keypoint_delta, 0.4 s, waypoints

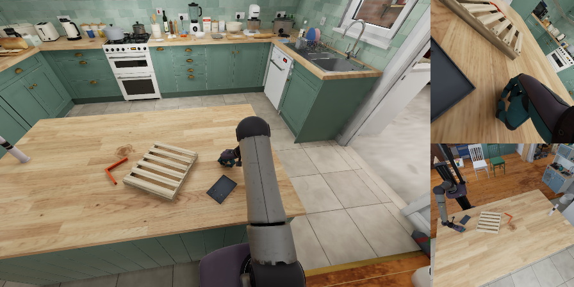R 64 810 616, -3 100 2, -92 -3 38, 1, tips 17 35 106, 18 59 108, 7 43 72, -10 42 62, -21 39 58. Base. Camera 807, 0 71 70, 100 0 0

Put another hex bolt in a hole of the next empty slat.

R504492508497500483489500488t500500500i500500500m499500502r500500503l500500502
